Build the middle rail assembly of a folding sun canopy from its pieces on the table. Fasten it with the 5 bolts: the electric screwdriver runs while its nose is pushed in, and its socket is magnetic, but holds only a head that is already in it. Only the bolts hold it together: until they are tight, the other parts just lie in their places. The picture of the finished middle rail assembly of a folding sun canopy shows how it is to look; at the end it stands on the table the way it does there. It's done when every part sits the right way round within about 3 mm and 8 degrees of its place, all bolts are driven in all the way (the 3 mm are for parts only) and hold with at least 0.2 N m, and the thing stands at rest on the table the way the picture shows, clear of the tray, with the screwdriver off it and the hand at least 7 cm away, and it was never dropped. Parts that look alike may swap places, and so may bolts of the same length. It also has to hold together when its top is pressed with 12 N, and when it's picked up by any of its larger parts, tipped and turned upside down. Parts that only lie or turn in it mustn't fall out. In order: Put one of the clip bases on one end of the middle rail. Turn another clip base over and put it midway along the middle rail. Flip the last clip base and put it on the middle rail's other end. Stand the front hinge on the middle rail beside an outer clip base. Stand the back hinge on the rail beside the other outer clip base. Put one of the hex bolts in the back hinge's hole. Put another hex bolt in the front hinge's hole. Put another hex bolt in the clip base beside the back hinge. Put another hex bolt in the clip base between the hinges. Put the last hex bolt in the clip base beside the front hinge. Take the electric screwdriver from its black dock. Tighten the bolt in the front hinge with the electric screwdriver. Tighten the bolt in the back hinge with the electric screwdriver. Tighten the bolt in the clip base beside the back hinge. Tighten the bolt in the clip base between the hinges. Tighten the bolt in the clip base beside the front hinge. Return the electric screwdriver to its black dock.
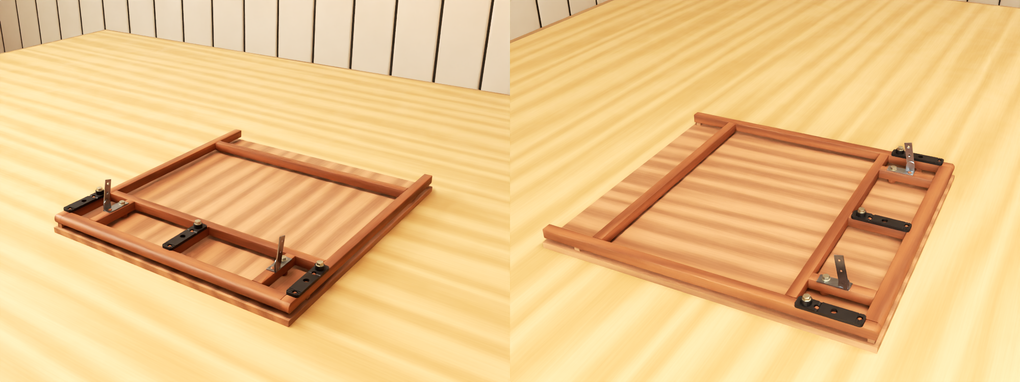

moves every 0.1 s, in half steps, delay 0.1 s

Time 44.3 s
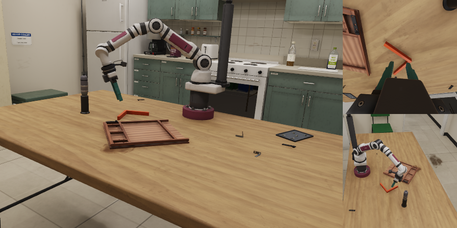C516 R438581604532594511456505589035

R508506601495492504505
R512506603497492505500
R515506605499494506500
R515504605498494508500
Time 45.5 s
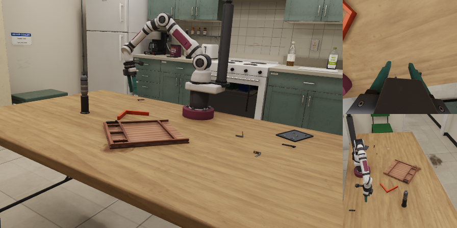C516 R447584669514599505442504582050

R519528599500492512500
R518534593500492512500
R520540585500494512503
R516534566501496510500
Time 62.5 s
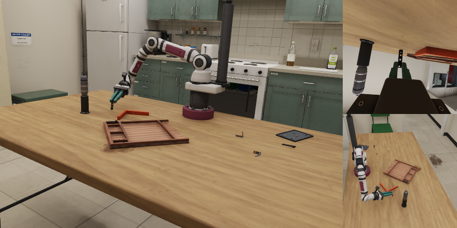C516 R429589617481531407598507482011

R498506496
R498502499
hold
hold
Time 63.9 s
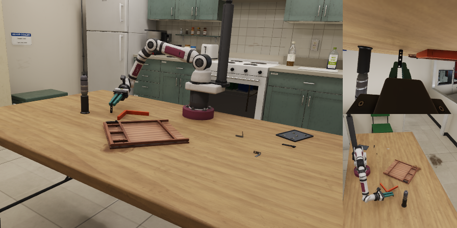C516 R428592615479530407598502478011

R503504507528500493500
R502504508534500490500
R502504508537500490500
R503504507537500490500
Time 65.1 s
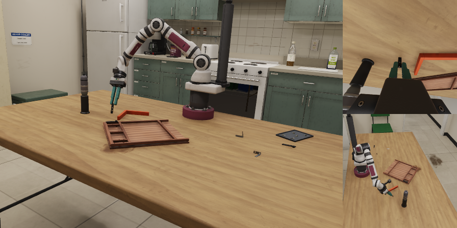C516 R429591619490587451598499479011

R500508504539500491500
R501508503539500491500
R501510503536500491500
R501512506533500492500
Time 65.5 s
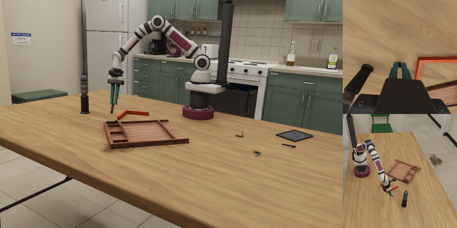C516 R429591620497597477598498478011

R502514508528500493500
R503518511518500497500
R503524514508500498500
R504528512
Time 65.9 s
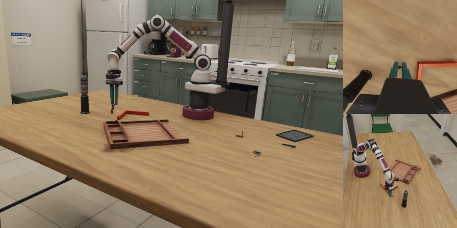C516 R430592622501600496598498478011

R505532510
R505530510
R502526508
R501522506
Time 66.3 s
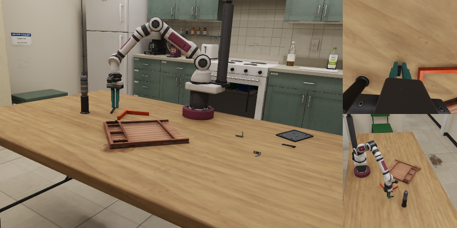C516 R431597624502600497598498478011

R501516503
R501508503
hold
R500502500502500501515
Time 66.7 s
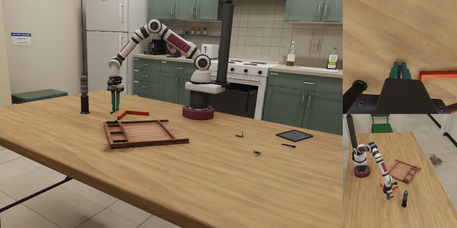C516 R431600625502600496598498478011

R500502500503500499513
hold
hold
hold
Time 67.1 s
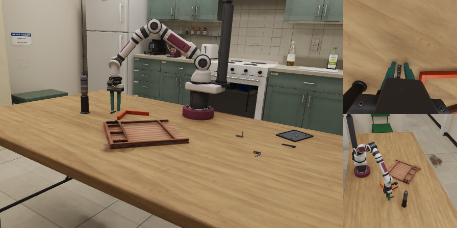C516 R431601625502600497598498478024

hold
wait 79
R499500494
R496500488500502500505
R494500480
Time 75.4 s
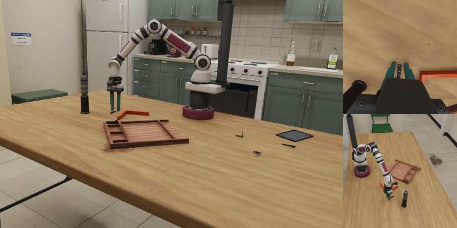C516 R431601624502600498597498478024

R494502475
R495504474500500500497
R495504478
R497504486
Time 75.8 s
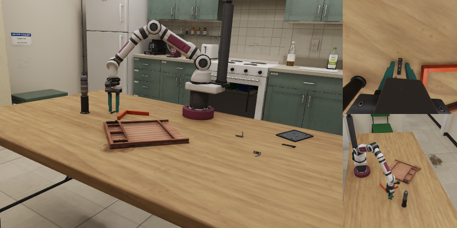C516 R429601619502600498597498477028

R499504494499500502500
hold
R499502497500500500497
R499502497500500500496
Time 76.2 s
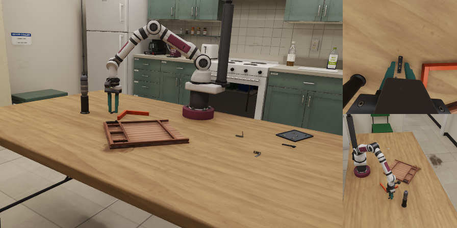C516 R429602618502600498597498477023

R500502500500502500497
hold
R499502502499500502497
hold
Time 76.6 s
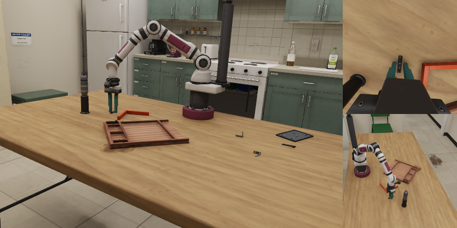C516 R429602618502600498597498477017

R499502502500500500497
hold
R500502500500500500497
hold
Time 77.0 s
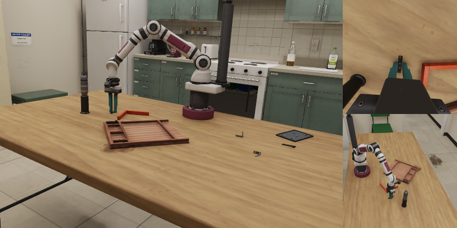C516 R429602618502600497597498477012

R500502500502500501497
hold
R500502500500500500500
hold
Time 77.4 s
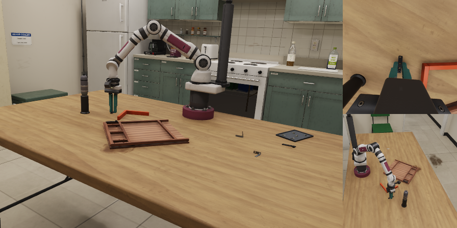C516 R429602618501600498597498477011

hold
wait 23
R500502500500500500494
R500502500500500500494
R499498497500498500494
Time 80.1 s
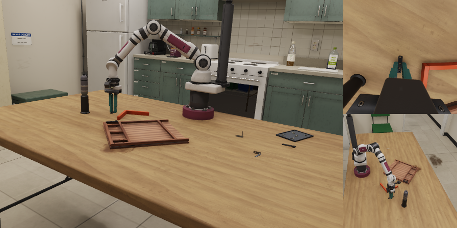C516 R429602618502600497597498477011

R500490493500494500500
R504476479500486500500
R508462460498470499500
R512452439498454499500
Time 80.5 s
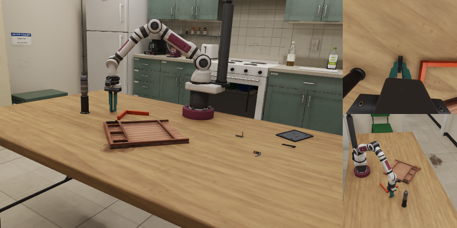C516 R429598615502600498599498485011

R516448421498442496500
R518452410498436496500
R520462407497436498500
R524472404497434498500
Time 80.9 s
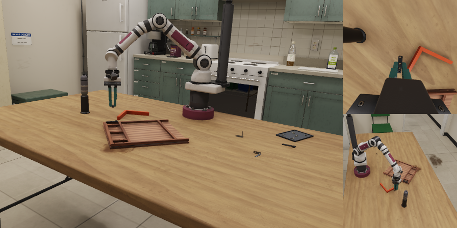C516 R432588598504600498596497528011

R523480401498434496500
R522488399498434496500
R521496398497436498500
R519500397497436501500
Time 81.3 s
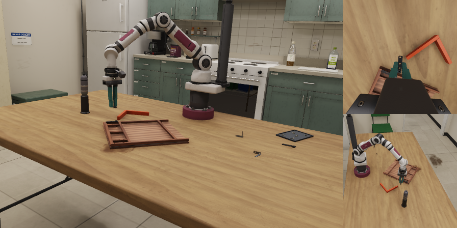C516 R436584577506600500571495570011

R522502396497436501500
R526504396497436501500
R526506396496436502500
R525512398496434502500
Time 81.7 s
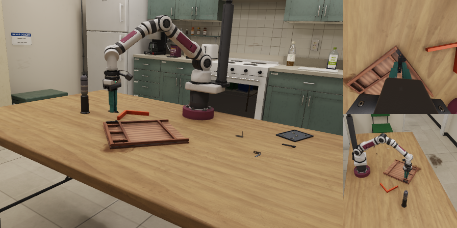C516 R440584555505600503532496595011

R524520400497432501500
R524530407497436501500
R523540420496442502500
R518538440496454502500
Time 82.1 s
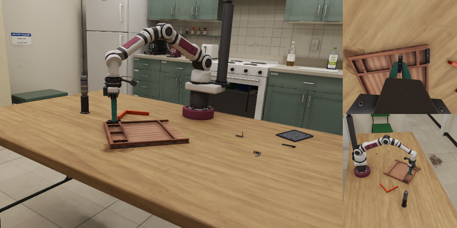C516 R444589534503600504484496599011

R512528465497472501500
R505518484498486499500
hold
hold
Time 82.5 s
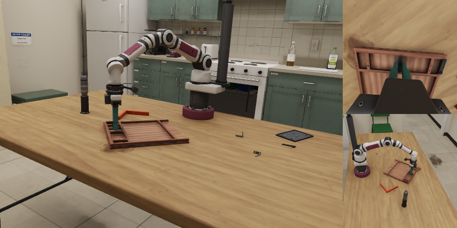C516 R446594528502600504466497594011

hold
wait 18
R502502501
R502506501
R502506501
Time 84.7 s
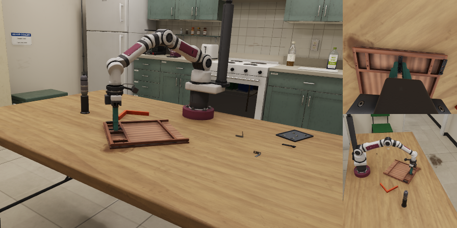C516 R446595528502600503466498594011

R502506501
R502506501
R502506501
R500506500
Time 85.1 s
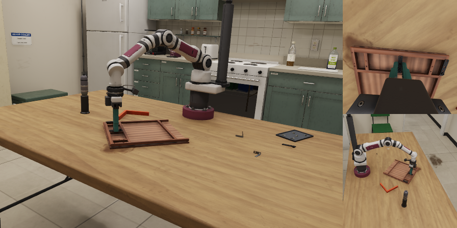C516 R447596528502600503466498594011

R500506500
hold
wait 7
R500504500500500500515
R500504500500500500511
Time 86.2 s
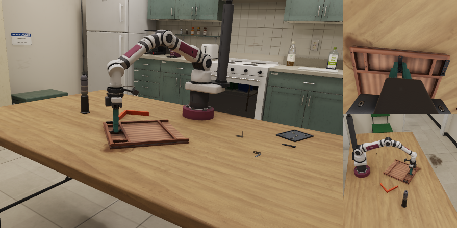C516 R447597528502600503466498594011

hold
hold
R500498500
R500492500
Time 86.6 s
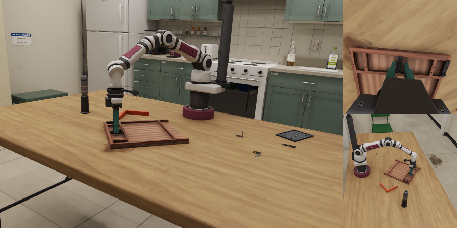C516 R447597528502600503466498594022

R500486500
R500478500
R500470500
R500474500
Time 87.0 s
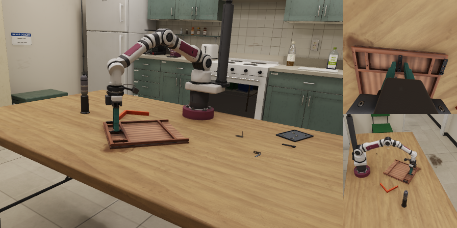C516 R447594528502600503466498594022

hold
hold
hold
hold
hold
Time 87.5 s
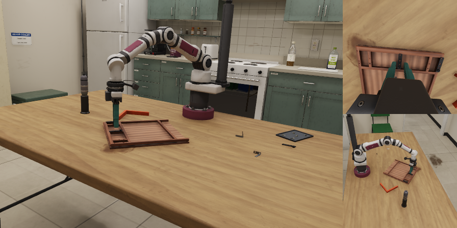C516 R447591528502600503466498594022

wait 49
R502498501
R504492500500498500500
R514486497501496498504
R535476493502488497500
R558470489504480498500
